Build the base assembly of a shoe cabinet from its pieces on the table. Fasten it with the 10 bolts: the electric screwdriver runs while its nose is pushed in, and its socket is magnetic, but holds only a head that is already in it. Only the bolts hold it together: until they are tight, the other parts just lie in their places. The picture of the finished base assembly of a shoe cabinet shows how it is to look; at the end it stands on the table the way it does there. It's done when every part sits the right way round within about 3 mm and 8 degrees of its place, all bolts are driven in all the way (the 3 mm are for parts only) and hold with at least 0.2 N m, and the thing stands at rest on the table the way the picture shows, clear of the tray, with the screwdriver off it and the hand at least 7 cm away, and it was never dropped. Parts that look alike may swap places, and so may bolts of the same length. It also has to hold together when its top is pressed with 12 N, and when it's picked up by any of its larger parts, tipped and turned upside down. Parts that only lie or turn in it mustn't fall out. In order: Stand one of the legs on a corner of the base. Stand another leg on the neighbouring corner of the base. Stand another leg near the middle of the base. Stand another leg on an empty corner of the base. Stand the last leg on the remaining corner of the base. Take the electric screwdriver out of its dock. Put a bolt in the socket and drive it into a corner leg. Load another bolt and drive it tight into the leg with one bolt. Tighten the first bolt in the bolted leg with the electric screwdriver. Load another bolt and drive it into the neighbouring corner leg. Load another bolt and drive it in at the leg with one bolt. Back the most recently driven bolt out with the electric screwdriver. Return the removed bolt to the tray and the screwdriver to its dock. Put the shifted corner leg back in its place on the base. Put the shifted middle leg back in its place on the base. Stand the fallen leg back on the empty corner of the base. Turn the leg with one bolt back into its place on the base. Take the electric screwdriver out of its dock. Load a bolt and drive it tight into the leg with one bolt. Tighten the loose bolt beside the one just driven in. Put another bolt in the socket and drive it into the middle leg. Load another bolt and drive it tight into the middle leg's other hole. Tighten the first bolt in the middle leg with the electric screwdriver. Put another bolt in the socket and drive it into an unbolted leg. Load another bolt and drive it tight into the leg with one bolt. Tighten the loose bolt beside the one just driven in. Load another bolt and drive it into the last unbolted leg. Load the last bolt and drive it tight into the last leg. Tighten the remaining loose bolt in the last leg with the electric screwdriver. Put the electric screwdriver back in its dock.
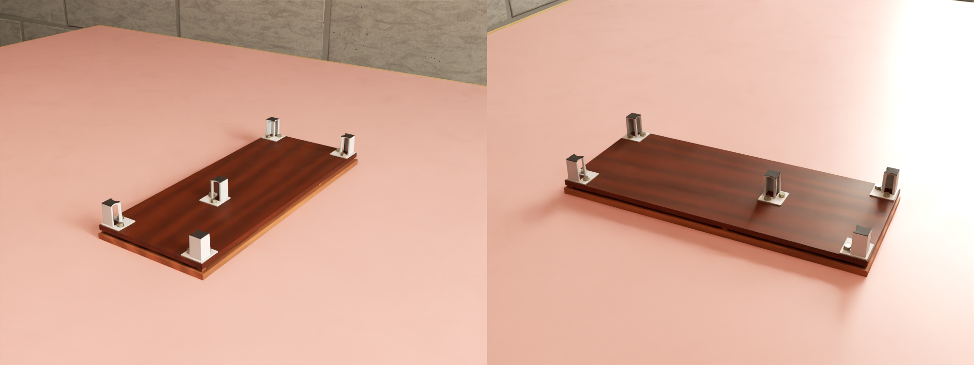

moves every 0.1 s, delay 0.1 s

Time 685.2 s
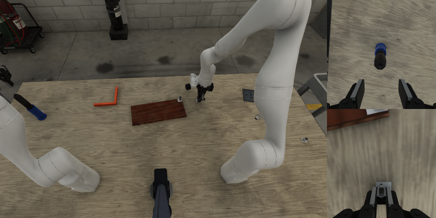C557 R552691397501600500502500600012e574545358 L324629369501600500596499528051e381532318

R498480498
R494479494500499500500
R488483486499497500500
R482488479499495500500
R475494471500493500500
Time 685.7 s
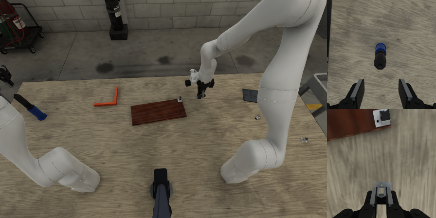C557 R549682394500600500500500600012e574540352 L324629369501600500596499528051e381532318

R470497467500492500500
R468500464500492500500
R469502465500492500500
R474504471500494500500
R480506478500495500500
